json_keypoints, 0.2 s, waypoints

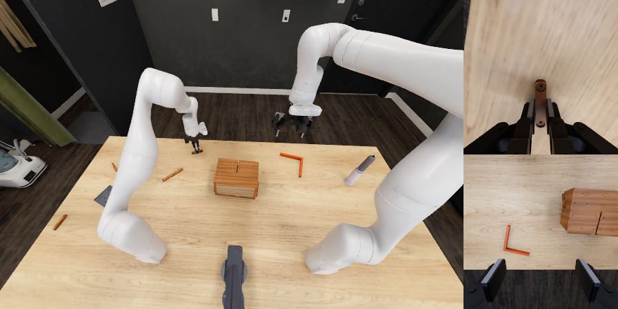R 420 -187 1114, 0 0 -100, 0 100 0, 85. L 599 252 789, -1 0 -100, -93 -37 1, 13. Camera -83 4 1581, 64 4 -77, 6 -100 0
{"right": {"points": [420.0, -187.5, 1234.4, 419.4, -240.0, 1114.4, 419.6, -134.7, 1114.5]}, "left": {"points": [599.9, 252.1, 908.8, 584.0, 245.9, 788.9, 614.4, 257.8, 788.7]}}

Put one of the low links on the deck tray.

{"right": {"points": [416.5, -176.3, 1230.9, 409.1, -222.0, 1108.3, 427.4, -118.5, 1113.8]}, "left": {"points": [599.0, 251.8, 923.7, 589.4, 248.3, 803.7, 608.1, 255.4, 803.7]}}
